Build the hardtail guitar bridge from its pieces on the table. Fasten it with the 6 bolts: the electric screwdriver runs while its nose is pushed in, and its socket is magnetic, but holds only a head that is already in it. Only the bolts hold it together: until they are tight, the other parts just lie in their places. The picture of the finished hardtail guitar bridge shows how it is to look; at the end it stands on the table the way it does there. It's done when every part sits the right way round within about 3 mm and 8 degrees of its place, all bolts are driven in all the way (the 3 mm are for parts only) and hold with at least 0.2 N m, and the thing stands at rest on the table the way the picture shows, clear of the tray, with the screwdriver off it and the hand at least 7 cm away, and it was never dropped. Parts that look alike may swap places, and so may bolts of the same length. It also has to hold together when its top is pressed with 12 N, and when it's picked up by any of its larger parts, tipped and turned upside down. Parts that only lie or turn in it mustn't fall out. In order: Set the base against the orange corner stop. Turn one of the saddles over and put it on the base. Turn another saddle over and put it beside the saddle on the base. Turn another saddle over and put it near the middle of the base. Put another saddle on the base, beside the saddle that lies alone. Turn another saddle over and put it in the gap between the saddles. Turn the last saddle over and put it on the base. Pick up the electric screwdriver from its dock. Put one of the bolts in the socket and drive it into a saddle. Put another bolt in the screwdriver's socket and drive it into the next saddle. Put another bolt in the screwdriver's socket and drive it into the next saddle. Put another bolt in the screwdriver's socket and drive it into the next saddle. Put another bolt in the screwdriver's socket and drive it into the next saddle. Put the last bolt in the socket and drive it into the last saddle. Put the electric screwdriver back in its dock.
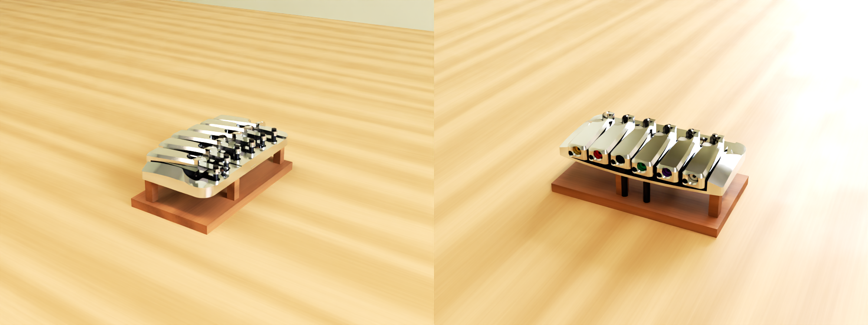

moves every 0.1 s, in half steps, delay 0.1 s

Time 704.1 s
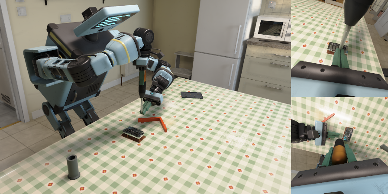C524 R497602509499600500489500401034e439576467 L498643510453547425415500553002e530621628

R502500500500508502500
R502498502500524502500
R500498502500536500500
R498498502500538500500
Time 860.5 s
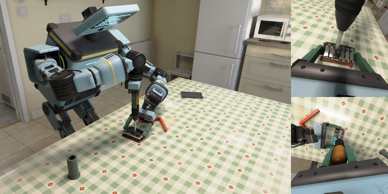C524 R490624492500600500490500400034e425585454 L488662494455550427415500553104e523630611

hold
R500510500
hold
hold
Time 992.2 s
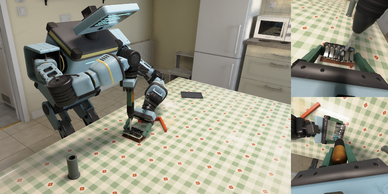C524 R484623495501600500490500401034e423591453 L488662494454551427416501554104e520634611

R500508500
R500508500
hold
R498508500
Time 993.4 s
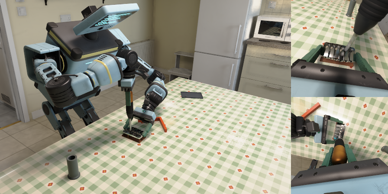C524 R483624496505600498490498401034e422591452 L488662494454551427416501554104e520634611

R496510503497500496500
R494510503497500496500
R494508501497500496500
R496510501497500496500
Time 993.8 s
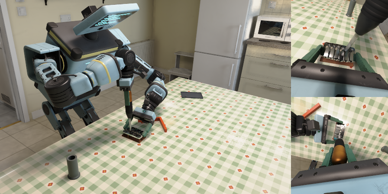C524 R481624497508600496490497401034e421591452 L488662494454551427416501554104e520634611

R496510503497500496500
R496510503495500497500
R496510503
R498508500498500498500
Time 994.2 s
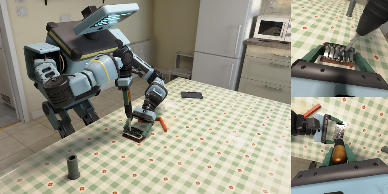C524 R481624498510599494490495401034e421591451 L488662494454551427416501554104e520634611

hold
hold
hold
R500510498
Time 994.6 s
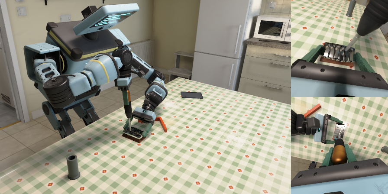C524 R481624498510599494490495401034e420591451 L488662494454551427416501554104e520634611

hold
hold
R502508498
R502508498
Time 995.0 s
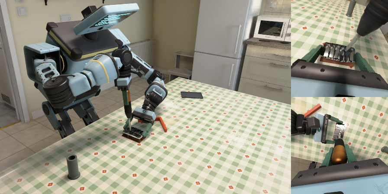C524 R480624498511599494490495401034e420591451 L488662494454551427416501554104e520634611

hold
hold
hold
hold
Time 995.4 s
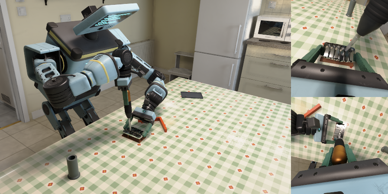C524 R481624498510599494490495401034e420591451 L488662494454551427416501554104e520634611

hold
hold
hold
hold
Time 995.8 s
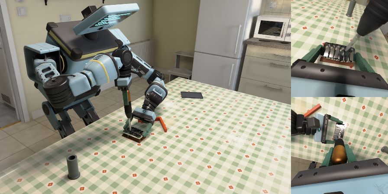C524 R481624498510599494490495401034e420591451 L488662494454551427416501554104e520634611

hold
Re512556510
hold
hold
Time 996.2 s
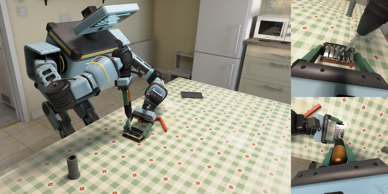C524 R480624498511599493490495401034e422597453 L488662494454551427416501554104e520635611

hold
hold
hold
hold
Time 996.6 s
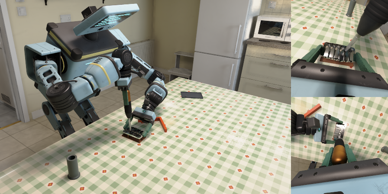C524 R481624498510599494490495401034e422597453 L488662494454551427416501554104e520635611

hold
hold
hold
hold
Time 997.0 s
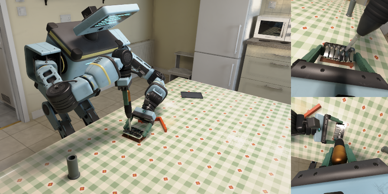C524 R481624498510599494490495401034e422597453 L488662494454551427416501554104e520635611

hold
hold
R504506497501500504500e500494500
R507500495503500508500
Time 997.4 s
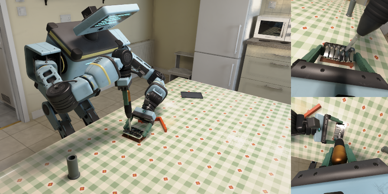C524 R481623498509599495490495401034e422597453 L488662494454551427416501554104e520634611

R511498492505500509500e504482499
R511496490508500511500e504478499
R511496490508500511500
R511500492505500509500e506484503
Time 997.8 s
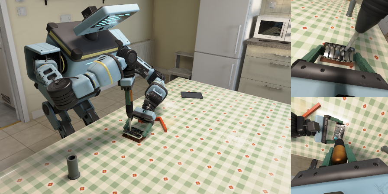C524 R484623496501600500490500400034e423593453 L488662494454551427416501554104e520634611

R507500495
hold
hold
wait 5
R498500500
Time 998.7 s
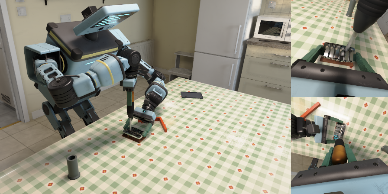C524 R484623495500600501490501400034e424592453 L488662494454551427416501554104e520634611

R498498500
R496498501
hold
hold
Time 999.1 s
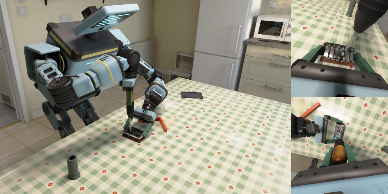C524 R484623496501600500490501401034e423592453 L488662494454551427416501554104e520634611

R498500502
hold
R500498500
R502498498
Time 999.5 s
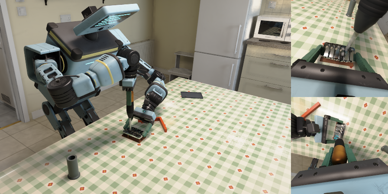C524 R484623496501600500490500400034e424592453 L488662494454551427416501554104e520634611

R502500498
R502500498
R504500497
R504498497
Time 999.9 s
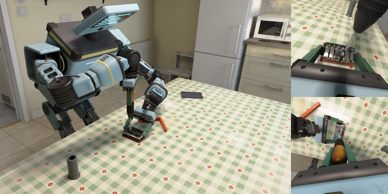C524 R484623495500600501490501400034e424592453 L488662494454551427416501554104e520634611

hold
hold
R498500500
R496498503
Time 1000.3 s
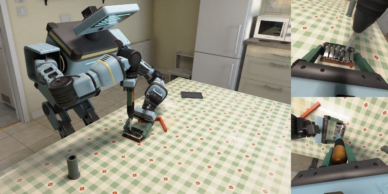C524 R484623496500600501490501400034e424592453 L488662494454551427416501554104e520634611

hold
hold
R500500498
hold
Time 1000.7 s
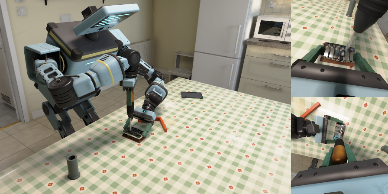C524 R484623496500600501490501400034e424592453 L488662494454551427416501554104e520634611

hold
hold
hold
Re507516505
hold
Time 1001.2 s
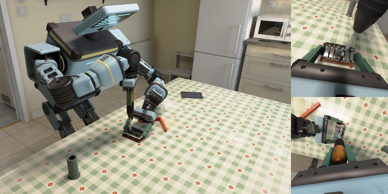C524 R484623496500600501490501400034e424593454 L488662494454551427416501554104e520635611

hold
hold
R500504498
R500506498
R500508500
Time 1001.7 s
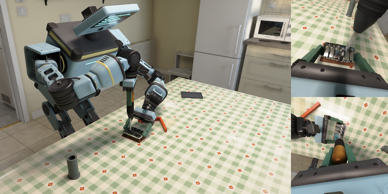C524 R484623495500600501490501400034e424594454 L488662494454551427416501554104e520635611

hold
R500508500
hold
hold
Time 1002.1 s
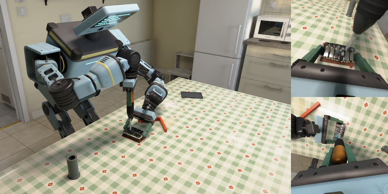C524 R484623496500600501490501400034e424594454 L488662494454551427416501554104e520635611

R500508500
hold
R500508500
hold
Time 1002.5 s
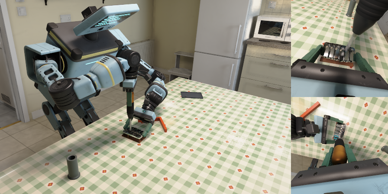C524 R484623496500600500490500400034e424594454 L488662494454551427416501554104e520635611

R498508500
R498510500498500498500
R496510501497500496500
R496508503495500497500
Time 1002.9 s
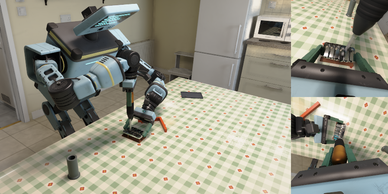C524 R483624496502600500490500400034e424595453 L488662494454551427416501554104e520635611

R496508503495500497500
R496508503495500497500
R494510501497500496500
R494510501497500496500
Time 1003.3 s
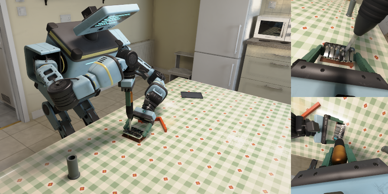C524 R482624497505600498490498400034e423595453 L488662494454551427416501554104e520635611

R494508503495500497500
R496508503495500497500
R496510503495500497500
R496510503495500497500
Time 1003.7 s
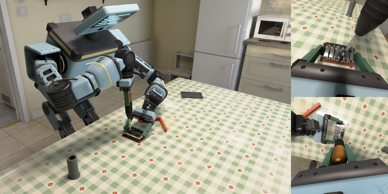C524 R481624497508600495490496401034e422595452 L488662494454551427416501554104e520635611

R496510503497500496500
R494510501497502496500
R496510501497500496500
R498508500498500498500
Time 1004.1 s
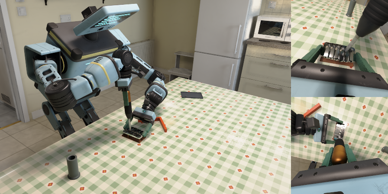C524 R480624498510599494490495401034e421595452 L488662494454551427416501554104e520635611

hold
R500510500
hold
hold
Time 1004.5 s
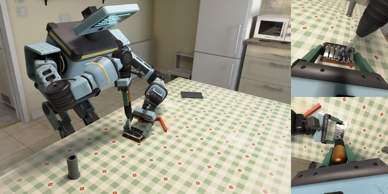C524 R480625498511599494490495401034e421595452 L488662494454551427416501554104e520635611

R502508498
hold
hold
hold
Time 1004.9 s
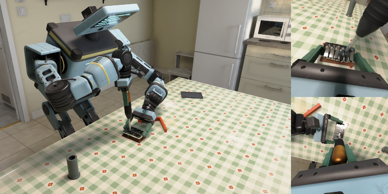C524 R480624498510599494490495401034e421595452 L488662494454551427416501554104e520635611

R500510498
hold
hold
hold
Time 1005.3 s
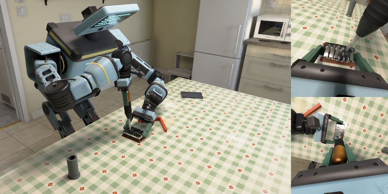C524 R480624498511599494490495401034e421595452 L488662494454551427416501554104e520635611

hold
hold
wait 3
Re509536509
hold
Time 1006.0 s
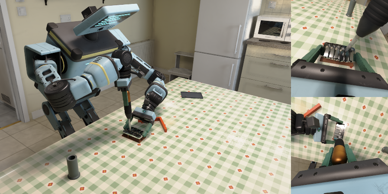C524 R480624498511599494490495401034e422598452 L488662494454551427416501554104e520635611

hold
R500508500
R498504500e496490499
R496500503498500498500e493482495
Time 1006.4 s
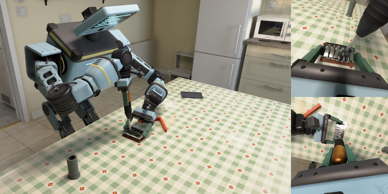C524 R480624498511599494490495401034e422598453 L488662494454551427416501554104e520635611

R494498503498500498500e493480493
R494500503498500498500e495482495
R496500503498500498500
R496502503e495486497
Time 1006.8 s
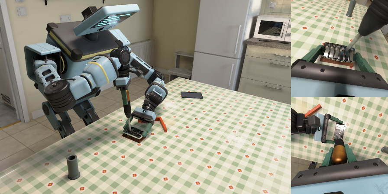C524 R479624499513599492490494401034e420595451 L488662494454551427416501554104e520635611

hold
hold
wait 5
R500504500
R500506498
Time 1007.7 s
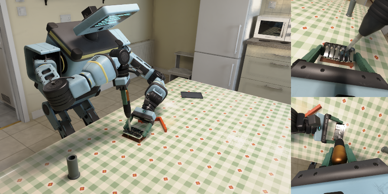C524 R479624499514599492490493401034e420593451 L488662494454551427416501554104e520634611

R500506498
R500506498
R500506500
R500508500
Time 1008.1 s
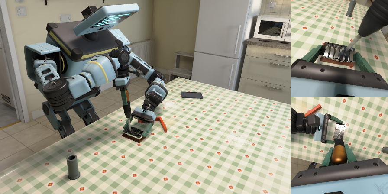C524 R479624499514599492491493401034e420594451 L488662494454551427416501554104e520634611

hold
hold
R500506498
R500508498
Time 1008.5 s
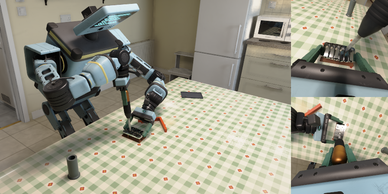C524 R479624499514599492491493401034e420594451 L488662494454551427416501554104e520634611

hold
hold
hold
R500508498
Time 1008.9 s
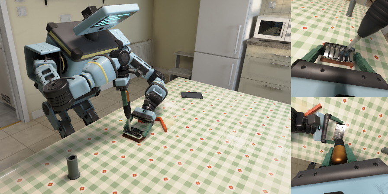C524 R479625499514599492491493401034e420594451 L488662494454551427416501554104e520634611

hold
hold
hold
hold
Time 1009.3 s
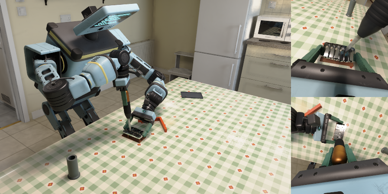C524 R479625499514599492491493401034e420594451 L488662494454551427416501554104e520634611

hold
hold
Re507530507
hold
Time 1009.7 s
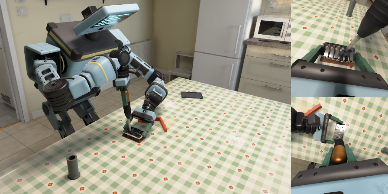C524 R479625499514599492491493401034e420596452 L488662494454551427416501554104e520635611

hold
hold
hold
hold
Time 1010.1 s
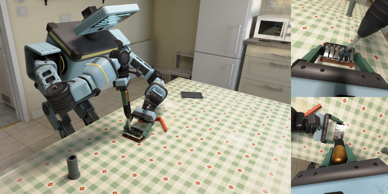C524 R479625499514599492491493401034e421597452 L488662494454551427416501554104e520635611

hold
hold
hold
hold
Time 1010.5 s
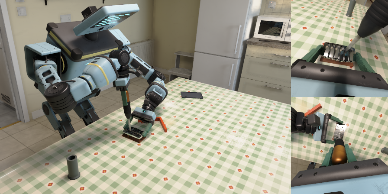C524 R479625499514599492491493401034e421597452 L488662494454551427416501554104e520635611

hold
hold
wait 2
R500506500
R500498500e500490498
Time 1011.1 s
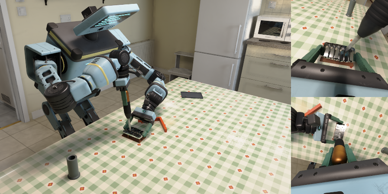C524 R479625499514599492491493401034e421597452 L488662494454551427416501554104e520635611

R500486500e500474498
R502466500503504506500e502450498
R508446497506502511500e506428501
R517440492510500517500e509422507
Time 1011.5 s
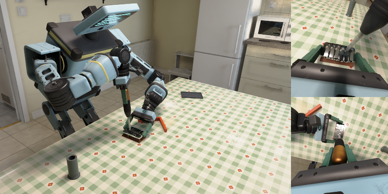C524 R479620498510599493490494401034e421587452 L488662494454551427416501554104e520634611

R524448484512500516500e509430509 L500500500500500500514e502502500
R520464485507500509500e505450507
R513480490503500504500
R506486497e501482504
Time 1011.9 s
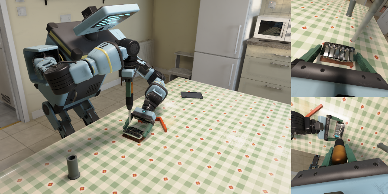C524 R484611496500600500490500400034e423577454 L488662494454551427416500554110e520635611

L500500502
L503490506
L508480513
L517460524
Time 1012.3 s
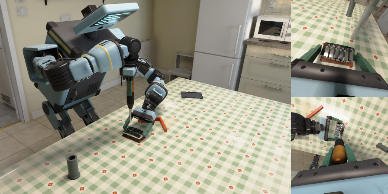C524 R484610495500600500490500400034e423576454 L489659495454551427416501554110e521633612

R500496500 L528452541505496503500
L541456561512492510500
L548466570518486516500
L545480564523482519500
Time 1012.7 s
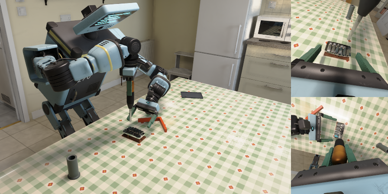C524 R484610495500600500490500400034e423576454 L497650507455553428413491548110e525627624

L540488555523480521460
L537492549523480521460
R502498502 L535494546523480521460
R507496507e507490507 L533496546525480521460
